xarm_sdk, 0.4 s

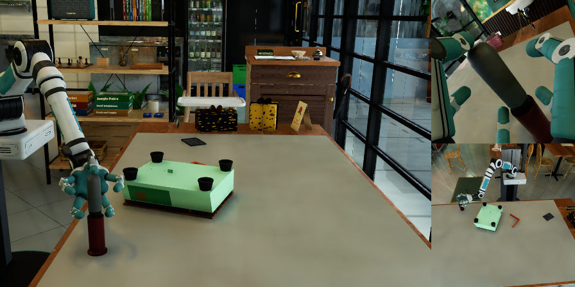R 561 -648 146, 35 -94 -1, -6 -1 -100, 100, tips 0 -64 147, 52 -17 147, 32 44 147, -33 46 147, -51 -17 147. Base. Camera 858 -1695 573, -1 96 -27, 100 1 2
arm.set_servo_cartesian([560.9, -647.9, 146.0, -90.8, -3.1, -159.3])
arm.set_gripper_position(539)
arm.move_thumb(0.0, -64.3, 146.6)
arm.move_index(51.8, -16.7, 146.7)
arm.move_middle(31.6, 43.5, 146.5)
arm.move_ring(-33.0, 45.6, 146.9)
arm.move_little(-51.5, -16.7, 146.7)
base.move(0.0, 0.0, 0.0)

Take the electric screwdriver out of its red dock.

arm.set_gripper_position(488)
arm.move_index(44.0, -13.8, 146.8)
arm.move_middle(27.0, 37.3, 146.6)
arm.move_ring(-28.3, 39.4, 146.9)
arm.move_little(-43.6, -13.7, 146.7)
base.move(-0.1, 0.0, 0.0)
